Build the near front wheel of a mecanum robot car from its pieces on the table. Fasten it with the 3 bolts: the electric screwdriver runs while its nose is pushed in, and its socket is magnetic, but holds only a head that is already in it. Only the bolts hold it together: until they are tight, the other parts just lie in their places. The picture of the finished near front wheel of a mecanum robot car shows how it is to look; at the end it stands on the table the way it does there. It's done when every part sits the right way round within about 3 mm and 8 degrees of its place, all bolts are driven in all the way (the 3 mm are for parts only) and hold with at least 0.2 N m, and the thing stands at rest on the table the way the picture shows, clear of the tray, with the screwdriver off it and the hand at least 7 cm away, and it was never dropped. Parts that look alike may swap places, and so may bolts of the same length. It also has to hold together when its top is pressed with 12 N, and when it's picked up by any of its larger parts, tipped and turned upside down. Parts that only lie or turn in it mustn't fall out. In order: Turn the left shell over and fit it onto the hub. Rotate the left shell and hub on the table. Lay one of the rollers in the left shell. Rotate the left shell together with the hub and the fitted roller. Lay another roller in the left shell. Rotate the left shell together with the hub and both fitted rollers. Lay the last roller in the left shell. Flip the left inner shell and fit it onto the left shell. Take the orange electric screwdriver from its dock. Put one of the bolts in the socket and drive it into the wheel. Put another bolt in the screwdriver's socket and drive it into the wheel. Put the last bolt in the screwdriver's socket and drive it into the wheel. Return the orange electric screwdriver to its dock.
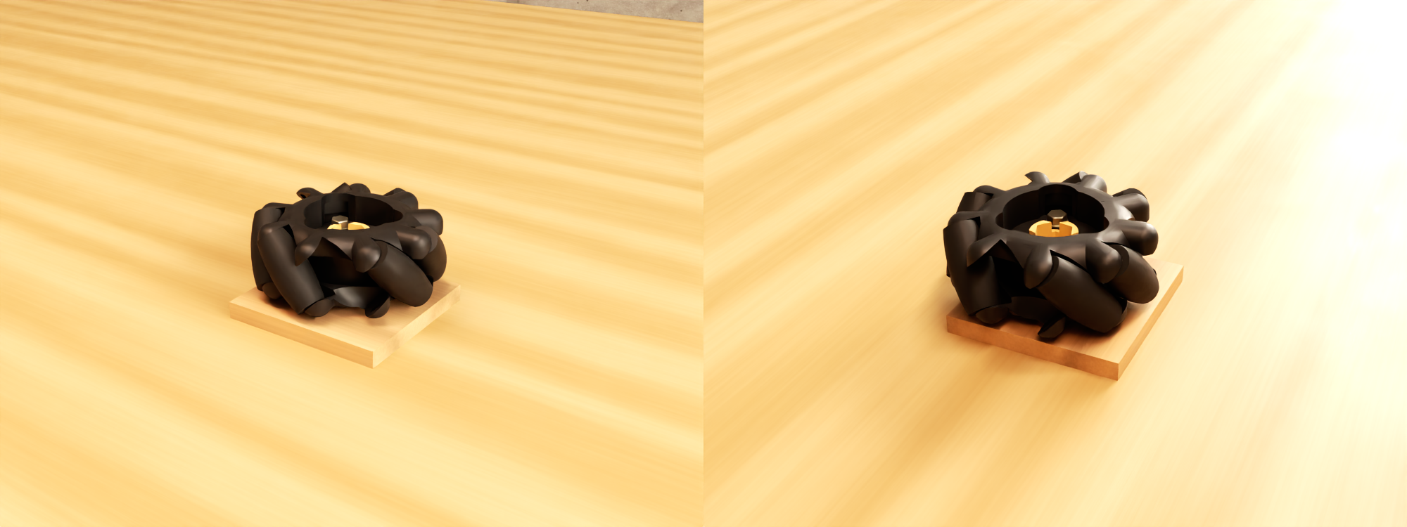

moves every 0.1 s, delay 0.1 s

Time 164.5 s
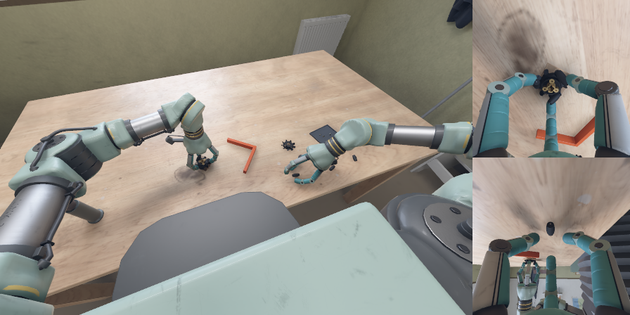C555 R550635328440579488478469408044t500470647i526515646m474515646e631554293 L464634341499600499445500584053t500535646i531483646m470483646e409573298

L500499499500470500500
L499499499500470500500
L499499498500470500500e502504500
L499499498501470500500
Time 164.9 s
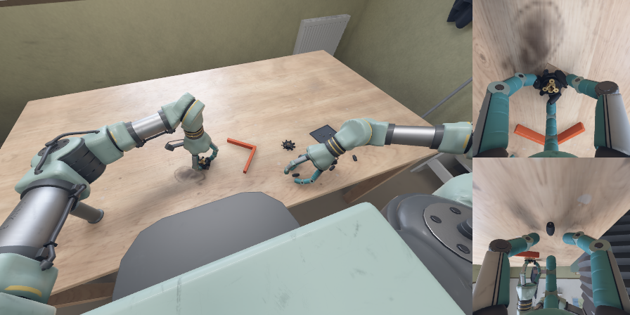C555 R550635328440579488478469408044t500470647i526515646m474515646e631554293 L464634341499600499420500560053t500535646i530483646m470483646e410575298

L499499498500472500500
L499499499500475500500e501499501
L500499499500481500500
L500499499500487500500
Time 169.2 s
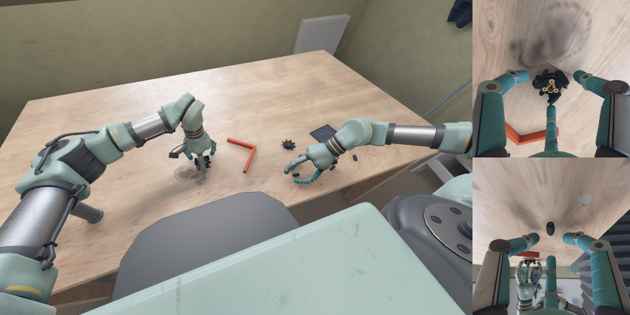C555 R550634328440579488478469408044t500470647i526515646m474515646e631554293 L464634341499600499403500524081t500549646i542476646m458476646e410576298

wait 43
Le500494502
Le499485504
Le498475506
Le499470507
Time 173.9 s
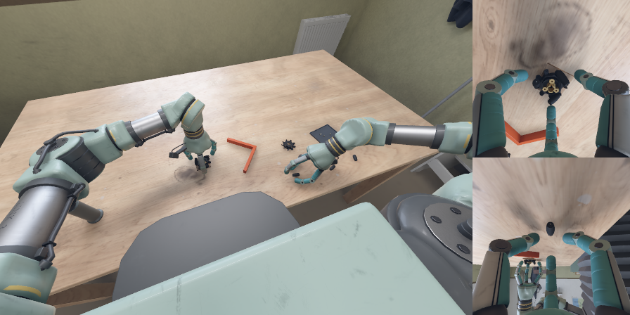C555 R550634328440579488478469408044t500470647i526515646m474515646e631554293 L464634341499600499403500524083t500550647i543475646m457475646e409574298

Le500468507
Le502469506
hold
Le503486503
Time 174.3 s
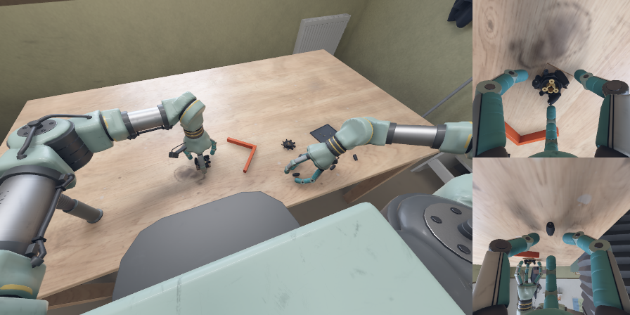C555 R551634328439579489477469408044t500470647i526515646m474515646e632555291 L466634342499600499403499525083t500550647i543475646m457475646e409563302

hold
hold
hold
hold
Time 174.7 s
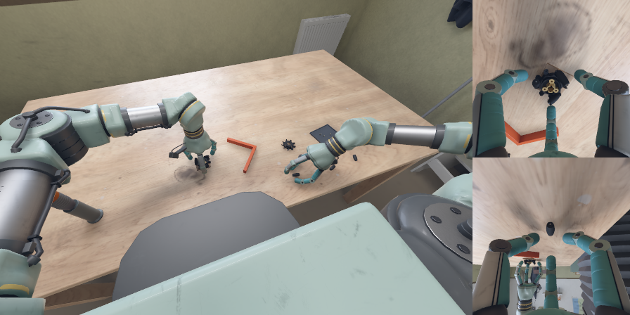C555 R550634328440579488478469408044t500470647i526515646m474515646e631554293 L464634341499600499403500524083t500550647i543475646m457475646e409560301

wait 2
R500496499 L499496498
R500492499501499500500 L498489498
R500489499503496499500t500508500i494497500m506497500 L498480498
R499489499509489497500t500503499i497498499m503499499 L498472498
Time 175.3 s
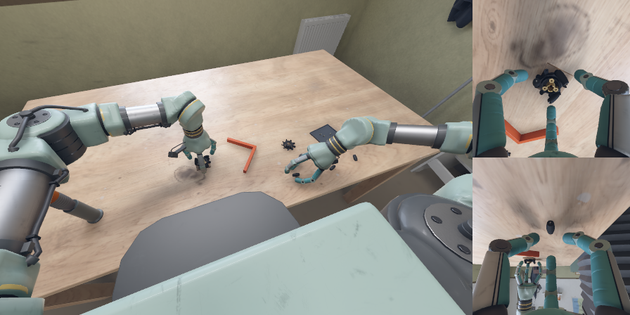C555 R550633328440579488478469407044t500470647i526515646m474515646e631554292 L464632341499600499403500524083t500550647i543475646m457475646e409559301

R499492498514481495500t500511496i487492495m513492495 L492468498500495500500
R499495499518475494500t500519491i476486487m524486487 L477469498500487500500
R499497499520472493500t500525487i469483480m531482480 L459473498500478500500
R499498499520470493500t500519491i477487485m523487485 L443478497500469500500
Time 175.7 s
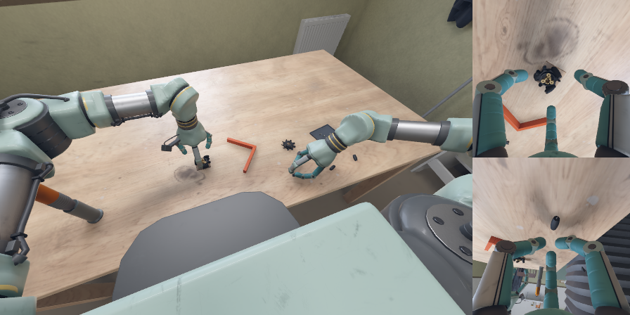C555 R550631328446584488498485401007t500486641i509505640m491505640e631554293 L460623341499600499401499516083t500550647i543475646m457475646e406553300

R499498499519469492500t500511495i485492491m515492491 L433483497500464500500
R499498499518468492500t500510496i485494492m514493492 L429488496500462500500
R500498499518468492500t500510496i486494493m514494493 L431493496500463500500
R500498499516467492500t500490506i511509508m489508508 L440496496500468500500
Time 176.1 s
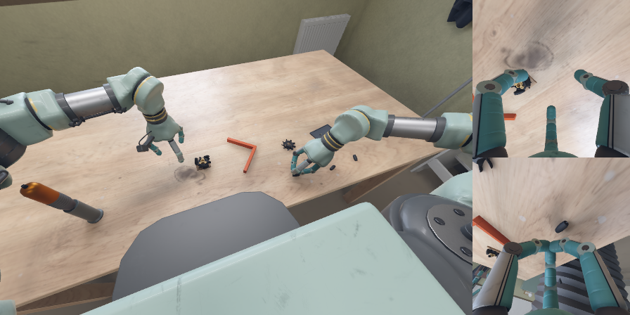C555 R550631328457590490533505406000t500491641i506501639m495501639e630554295 L439618340500600499403500476083t500550647i543475646m457475646e392551291

R500498500515467491500e492498516 L455498497500475500500
R500498500514466491500 L473498498
R500498500513466491500
R500499499512466491500
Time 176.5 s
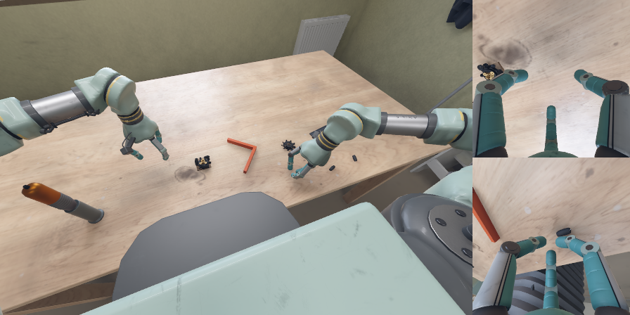C555 R551632329469595493567516427020t500482647i515509646m485508646e628554299 L425618339500600499413500451083t500550647i543475646m457475646e383552284

R499498499511466491500
R499498499510465491500e488497519 L500499498
R499498499509465490500
R500498499508465490500
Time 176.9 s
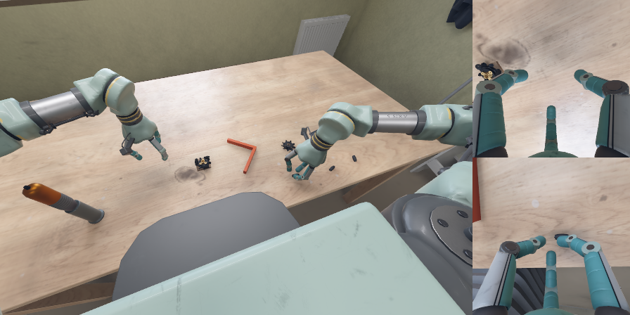C555 R551632329482598495591515461022t500481647i516510647m484509646e625555304 L424618339500600499413500451083t500550647i543475646m457475646e382552283

R500499498506465490500
R500499499505465490500e484496522
R503500499504468490500
R509502500503476492500
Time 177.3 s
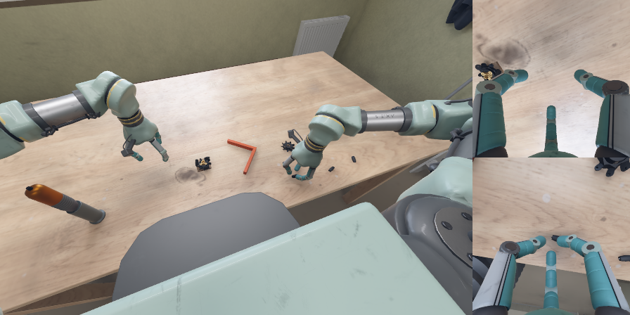C555 R553632328494600498600506500022t500481647i516510647m484509646e622554308 L426618340500600499412500452083t500550647i543475646m457475646e383551284

R516503499502485495500
R521505499
R520506499
R514507499
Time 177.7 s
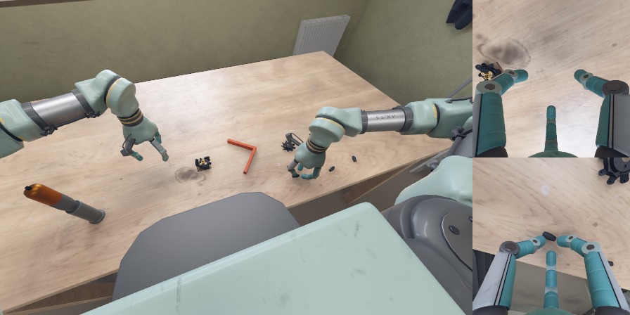C555 R558635329500600500598500519022t500481647i516510647m484509646e621554310 L425619339500600499413500451083t500550647i543475646m457475646e383552283

R507506499
R502504500
R499502501
R498500503
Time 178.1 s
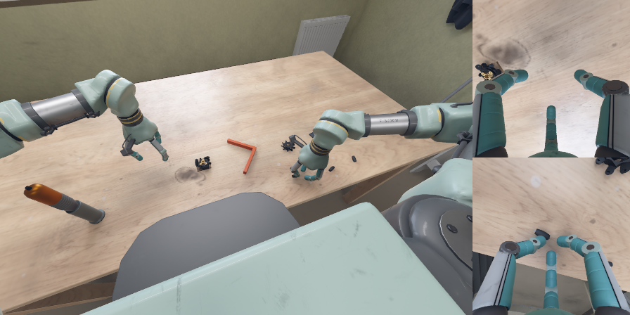C555 R560637329500600500598500519022t500481647i516510647m484509646e623554308 L424619339500600499413500451083t500550647i543475646m457475646e382552283

R498499504t500499500
R499499505
R499499506t500498500
R499499506
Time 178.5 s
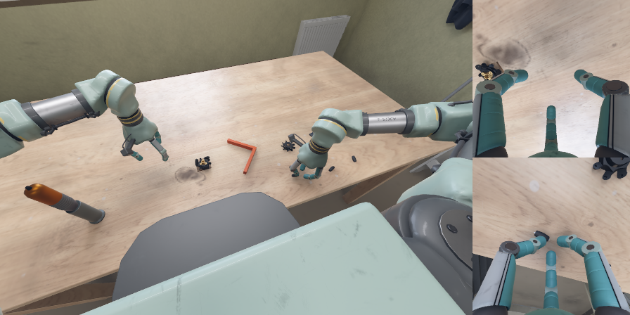C555 R560637331500600499598500519021t500482646i516510647m484509646e622554309 L425619339500600499413500451083t500550647i543475646m457475646e383552283

R498499506
R498499506t500498501
R498499505
hold
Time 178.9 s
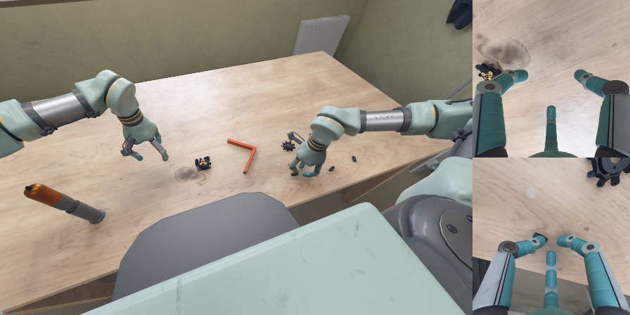C555 R559637333500600499598500519022t500481646i516510647m484509646e621554310 L425619339500600499413500451083t500550647i543475646m457475646e383552283

hold
R499497499
R498495498
R496494497
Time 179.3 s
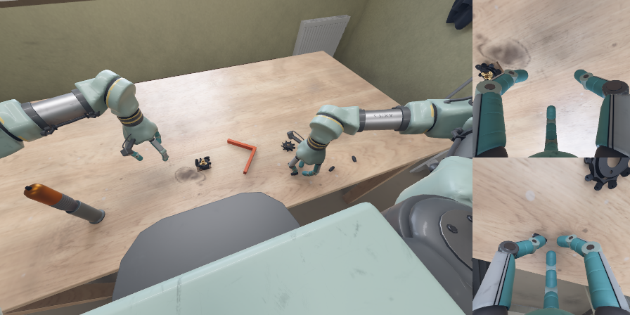C555 R559637334500600499598500519023t500480647i516510647m484509646e621554310 L425619339500600499413500451083t500550647i543475646m457475646e383552283

R491494496t500501500
R486496495
R483498494
R482501493
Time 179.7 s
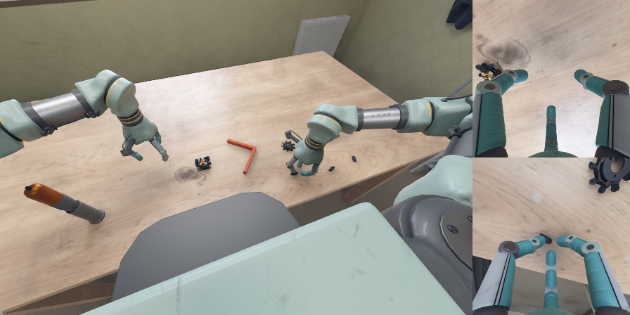C555 R556636333500600500598500519022t500480647i516510647m484509646e620554311 L424619339500600499413500451083t500550647i543475646m457475646e383552283

R485502494
R491504495
R496504497
hold
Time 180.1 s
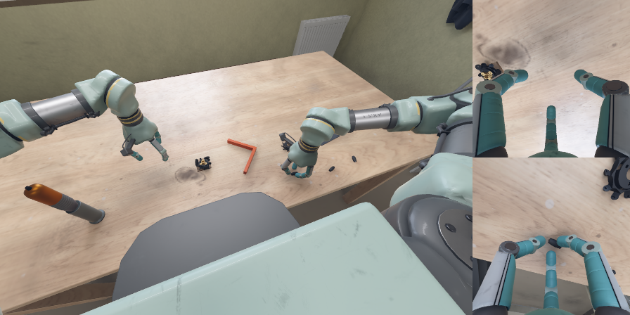C555 R552637331500600500598500519022t500481647i516510647m484509646e617555315 L425619339500600499413500451083t500550647i543475646m457475646e383552283

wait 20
R499499499
R499501499
R498503499
R498504499
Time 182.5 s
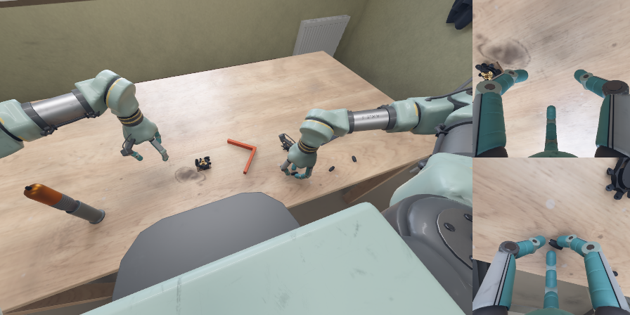C555 R552638331500600500598500519022t500481647i516510647m484509646e616555316 L425619339500600499413500451083t500550647i543475646m457475646e383552283

R498505499
R499505499
R499505499
R499504499
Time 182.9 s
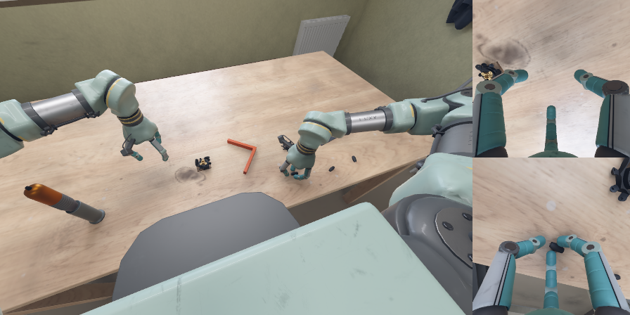C555 R551640331500600499598500519022t500481647i516510647m484509646e616556316 L425619339500600499413500451083t500550647i543475646m457475646e383552283

R500498499
R500498499
Ri500499500
hold
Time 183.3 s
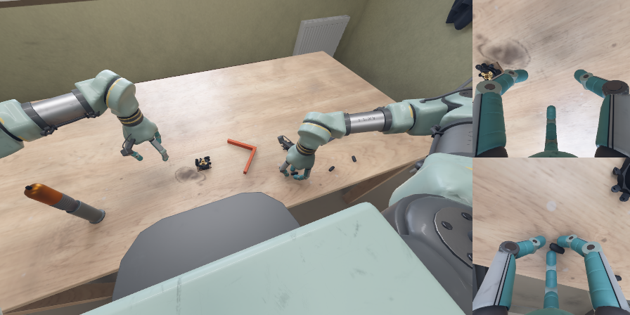C555 R551640332500600500598500519022t500481647i517510647m484509646e616557317 L425619339500600499413500451083t500550647i543475646m457475646e383552283

hold
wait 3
Rt500506500i496498500m504498500
hold
Rt500506500i496498500m504497500
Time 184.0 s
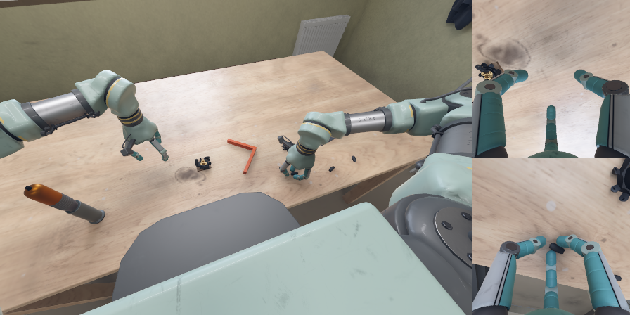C555 R551640331500600500598500519019t500483647i515509647m485509647e616556316 L425619339500600499413500451083t500550647i543475646m457475646e383552283

Rt500504500i496497500m504497500
Rt500502499i498499499m502499499
Rt500504497i494497496m506497496
R499499499t500505497i492496495m508496495
